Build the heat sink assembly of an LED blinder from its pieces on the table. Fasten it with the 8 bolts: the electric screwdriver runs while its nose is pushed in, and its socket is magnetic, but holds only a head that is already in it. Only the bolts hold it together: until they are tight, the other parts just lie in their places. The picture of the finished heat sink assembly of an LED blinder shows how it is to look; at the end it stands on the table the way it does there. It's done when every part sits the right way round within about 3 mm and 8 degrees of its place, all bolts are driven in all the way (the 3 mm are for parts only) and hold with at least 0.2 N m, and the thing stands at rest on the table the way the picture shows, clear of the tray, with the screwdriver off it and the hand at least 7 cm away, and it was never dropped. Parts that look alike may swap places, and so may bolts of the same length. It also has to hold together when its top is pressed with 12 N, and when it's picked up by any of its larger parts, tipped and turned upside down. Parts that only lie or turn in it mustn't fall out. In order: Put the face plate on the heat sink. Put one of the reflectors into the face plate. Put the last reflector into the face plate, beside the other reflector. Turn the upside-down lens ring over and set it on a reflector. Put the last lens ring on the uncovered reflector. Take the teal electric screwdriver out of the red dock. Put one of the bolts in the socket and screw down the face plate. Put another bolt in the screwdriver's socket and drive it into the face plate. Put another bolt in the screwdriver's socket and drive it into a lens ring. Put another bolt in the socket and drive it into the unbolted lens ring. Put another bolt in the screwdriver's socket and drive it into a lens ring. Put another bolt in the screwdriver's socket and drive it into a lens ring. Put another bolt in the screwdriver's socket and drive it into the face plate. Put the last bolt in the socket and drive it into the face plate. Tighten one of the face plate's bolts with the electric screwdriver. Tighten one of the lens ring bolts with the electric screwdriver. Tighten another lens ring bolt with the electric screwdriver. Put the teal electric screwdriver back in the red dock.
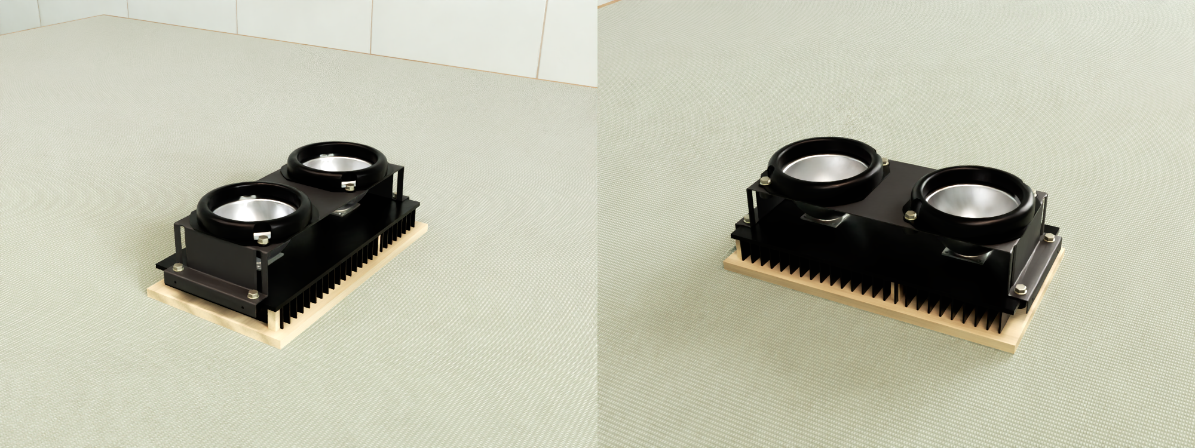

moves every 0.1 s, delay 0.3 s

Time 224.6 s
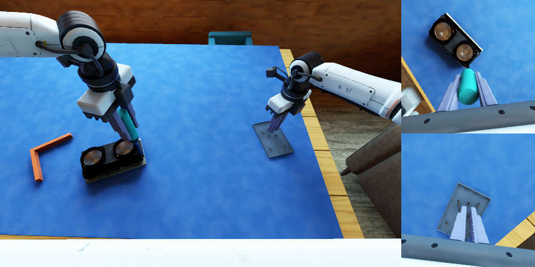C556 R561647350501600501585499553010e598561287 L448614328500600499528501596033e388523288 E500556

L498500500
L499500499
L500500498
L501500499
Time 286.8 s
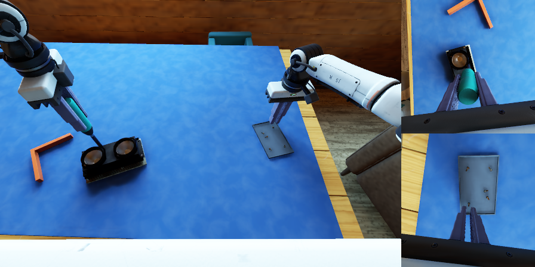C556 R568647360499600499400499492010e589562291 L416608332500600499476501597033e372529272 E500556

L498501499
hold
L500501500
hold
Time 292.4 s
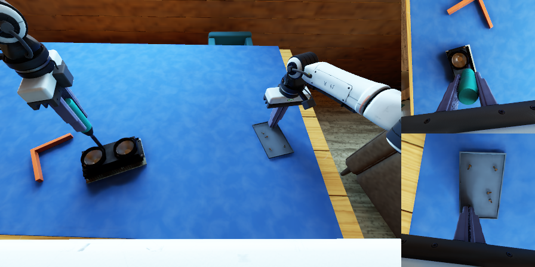C556 R568653361499600500401499487002e587564291 L415608332501600499476501597033e372529271 E500556

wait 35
R500497500 L500501500
R500491500 L500502500
R500481500 L502502501499500501500
R498471499500502501500 L504501502498500503500
R488471495501509506500 L507502504496500506500
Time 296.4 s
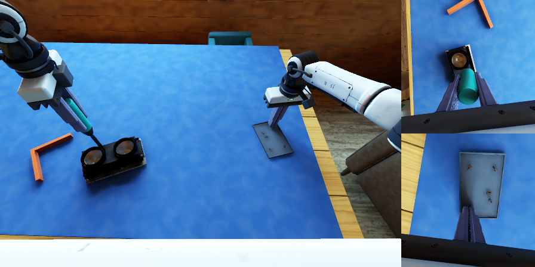C556 R568652361499600500401499487002e587564291 L415608332500600499476501597033e372529271 E500556

R475480488502518512500 L510502506494500508500
R464490483502525517500 L511503508492500510500
R457495481501530521500 L512504509491500512500e537495534
R453497480499532523500 L513505509491500513500
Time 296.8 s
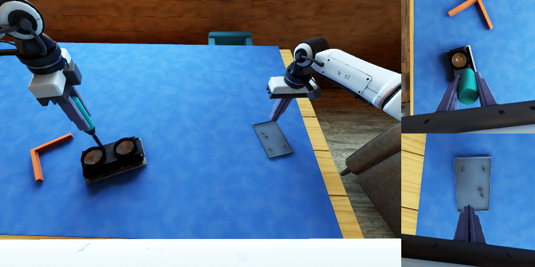C556 R562640358490599503400490501002e596561288 L418608334492599493476504597033e378528280 E500556

R453498480496532524500 L513505509491500513500
R453498480494532526500 L512506508492500512500
R453497479492531527500 L511506507493500511500
R454495478490528527500 L509505506494500509500
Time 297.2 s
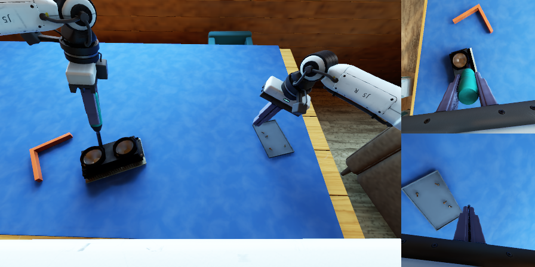C556 R542638349463592514420461545002e605567277 L424609338473594480474513596033e397527294 E500556

R454494478488526528500 L506503504496500506500
R454495478485525528500 L503501503498500503500
R455495479483523529500 L501499501
R455495479482521530500 L501496501
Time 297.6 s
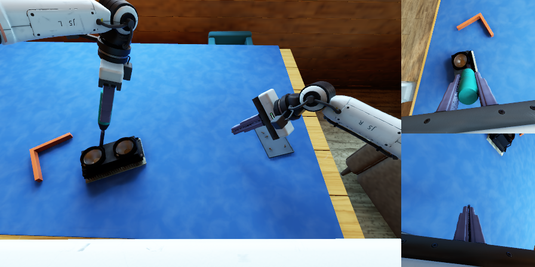C556 R523637340440577523461447575002e609573269 L427611340461588472472518594033e410530300 E500556

R455496478481519530500 L501494501
R459495479481516528500 L501492502
R463494481482512526500 L501490502
R472495485486508521500 L500487501501500499500
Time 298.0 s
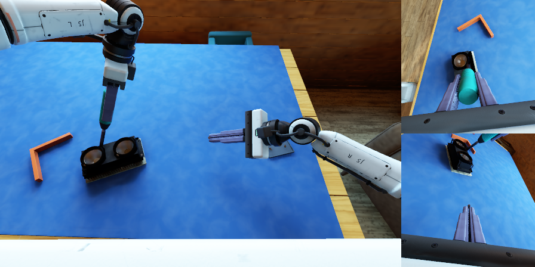C556 R500634330418549531516468593002e606586257 L428610341460587471472518594033e413530302 E500556

R481497490490505514500 L497486499503500496500
R489498494494503508500 L492481497506500491500
L488473494509500486500
L495470492510502484500
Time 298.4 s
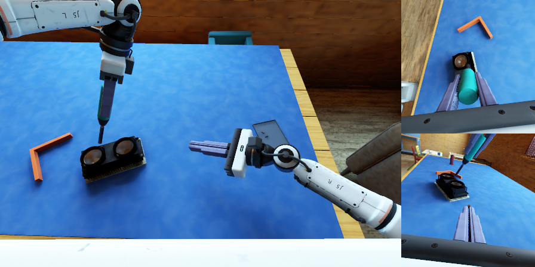C556 R487631324411530535535495594002e600595250 L428606341461588472472517594033e413528301 E500556

L507473490509504485500
L525482490506508488500
L541492491502511492500
L550498491500512495500
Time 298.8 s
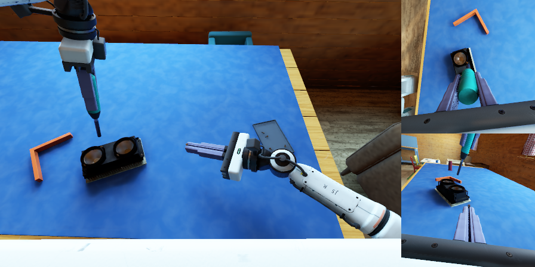C556 R485631323410527535537500593002e598597248 L426596339480597486477509597033e394521292 E500556

L553500490501513496500
L553499489501514495500e521496513
R500500500 L552499490501514495500
L552499490502513495500
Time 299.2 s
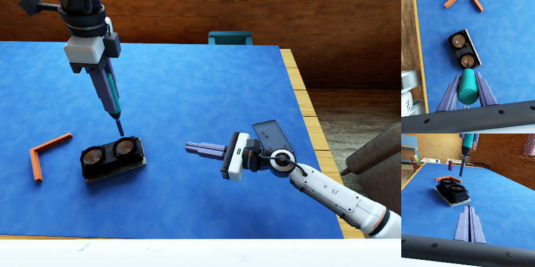C556 R485631323410527535537500593002e598597247 L444593335490599492494507600033e393520290 E500556

L553499490502513496500
L550498491502513496500
L546497492501512496500
L536498494501509497500
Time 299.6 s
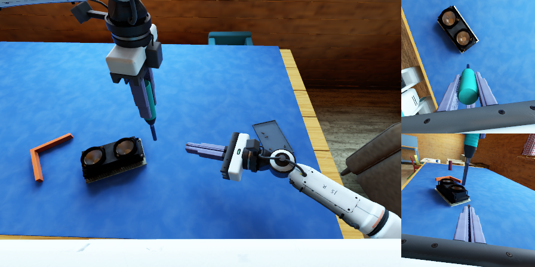C556 R485632323410527535537500593002e597597247 L468593330496600496516504599033e403520296 E500556

L525499496501506498500
L514499498501503499500
L505499499
hold
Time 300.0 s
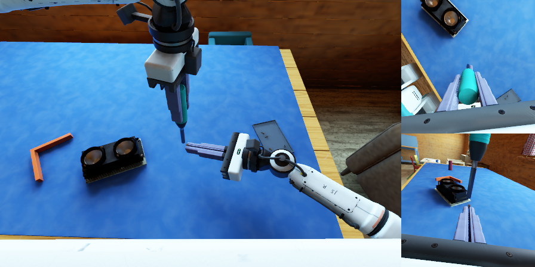C556 R485632323410527535537500593002e597597247 L487593327500600499532501595033e417520301 E500556

L499499500500500499500
hold
hold
hold
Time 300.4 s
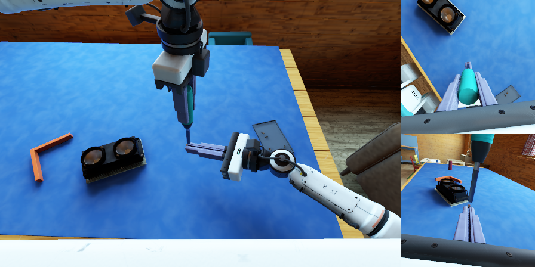C556 R485632323410527535536500593002e597597247 L489593327500600499533501594033e418520301 E500556

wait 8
L499501500
L497505501
L496507501
L497506501
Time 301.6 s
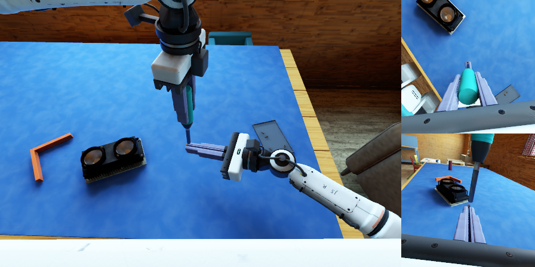C556 R485632323410527535536500593002e597597247 L488593327501600499533501594033e417520301 E500556

L498504501
L499503500
L500502500
L500501500500501500500
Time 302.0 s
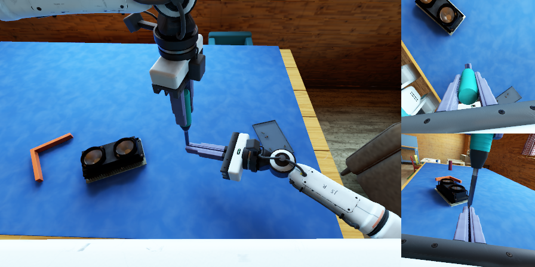C556 R485632323410527535537500593002e597597247 L487596327501600499533501594033e416521301 E500556

L500500500500512500500
R500498500 L500500500501528500500
L500501499501537500500
L500501499500539500500
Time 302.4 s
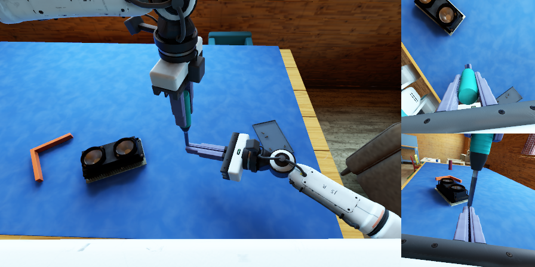C556 R485632323410527535536500593002e597597247 L487597327501600499536501593033e416522301 E500556

L500501500500539501500
L500501500500539500500
L499502500500539500500
L499502500500539500500e500500500
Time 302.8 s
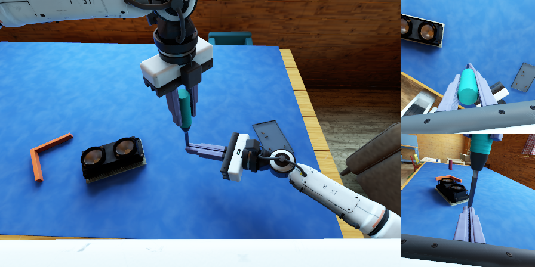C556 R485632323411528535536500593002e597597248 L489597327500600499584501555033e416524302 E500556

L500501500500539500500
L500501500501539500500
L500502499501539500500
L500502500500539500500
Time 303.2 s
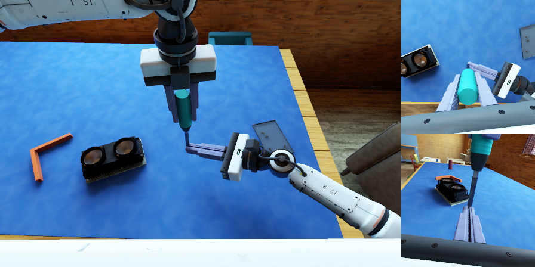C556 R485632323411528535537500593002e597597248 L489597326500600498600500505033e416525302 E500556

L500502500500539500500
L500502500500539500500
L500501500500528500500
L500501500
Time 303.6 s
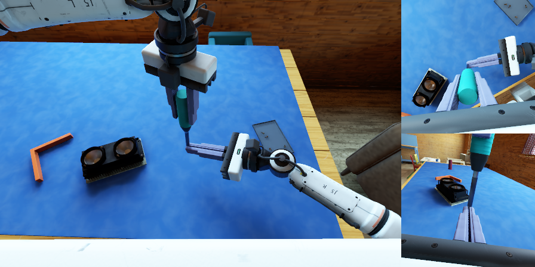C556 R486632323411528535537500593002e597597248 L490597324499600498582500442033e416526302 E500556

hold
L500502499501500500500
hold
hold
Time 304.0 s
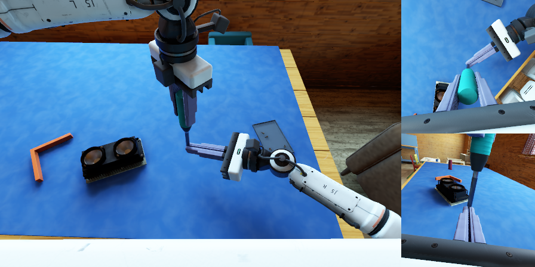C556 R486632323411528535537500593002e597597248 L489597324499600498565499424033e416527302 E500556

L500501500500498500500
L499501500500486500500
L498501500500470500500
L498502500500462500500
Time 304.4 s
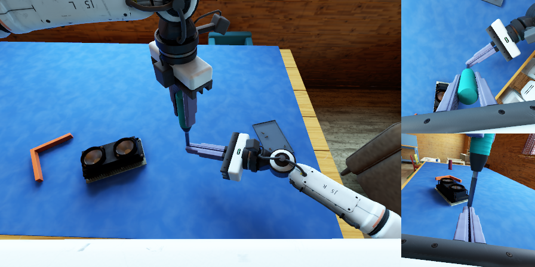C556 R485632323411528535537500593002e597597248 L489597323499600499565500424033e416527302 E500556

L499502500500460500500
L500502500500460500500
L500501500500459501500e501495500
L499501500500459501500
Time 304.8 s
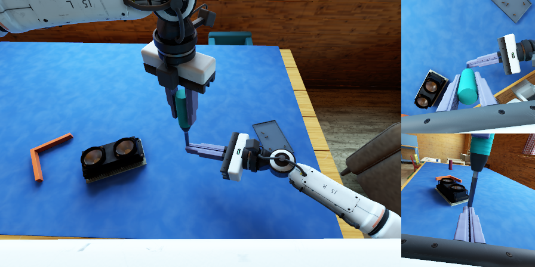C556 R485632323410527535536500593002e597597248 L489597325500600498594500465033e415526302 E500556

L499502500500460500500
L500502499500460500500
L501501499500459500500
L502501499500459500500
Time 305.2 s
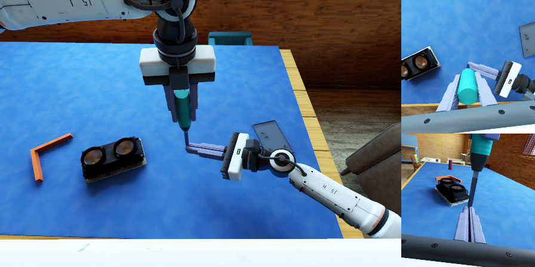C556 R485632323410527535536500593002e597597248 L489597326500600499599500516033e416525302 E500556

L501502499499460500500
L501502499499460500500e501495500
L500501500500460500500
L500500500500473500500
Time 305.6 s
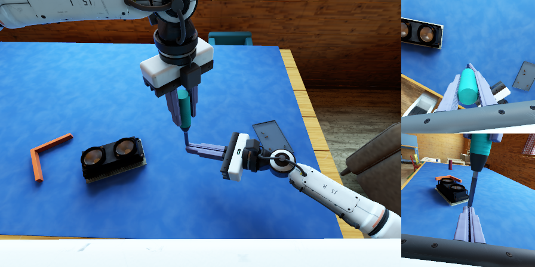C556 R485632323411527535536500593002e597597248 L488597327500600499572500569033e416524302 E500556

L500500500500490500500
hold
hold
hold
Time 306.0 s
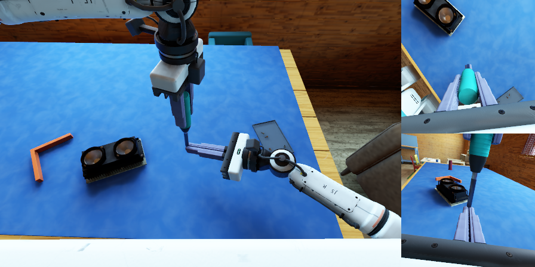C556 R485632323410527535536500593001e597597248 L487598327500600499534501594033e416522302 E500556

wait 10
R500500500500500500515
R500500500500500500509
hold
hold
hold
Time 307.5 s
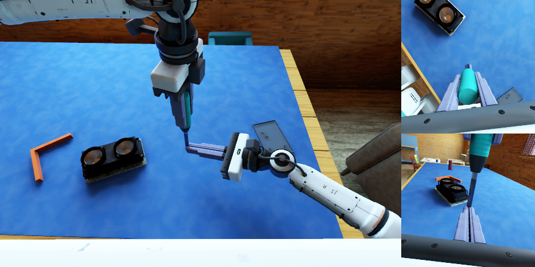C556 R485632323410527535537500593001e597597248 L487598327500600499534501594033e417522302 E500556

hold
R500500500500500500497 L500499500
L500496500
R500500499500500500495 L500491499
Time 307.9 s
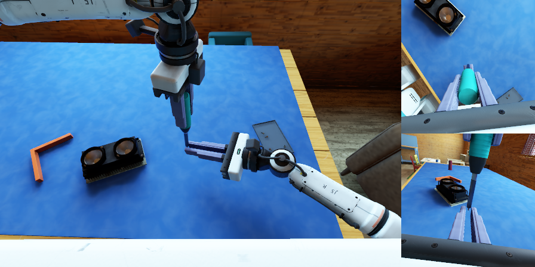C556 R485632323410527535536500593011e597597247 L487598327500600499534501594033e417522302 E500556

R504500498 L501486499
R510498496501500500508 L501485500
R513497495 L496490500500502500500
R513496496500500500500 L489496499500506500500
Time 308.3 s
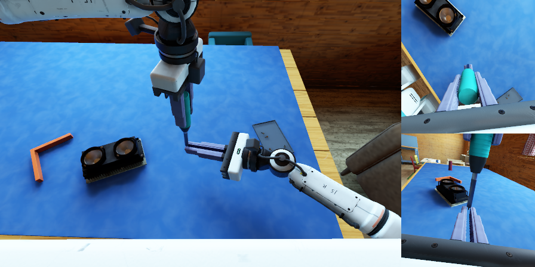C556 R486632323410527535536500593003e598597247 L487596327500600499534500594033e416521301 E500556

R511498499496501500500 L477500497500511500500
R510502502490503499500 L466502496500517500500
R513505505481506497500 L457502496500522500500
R520507508473509496500 L453502495500524500500
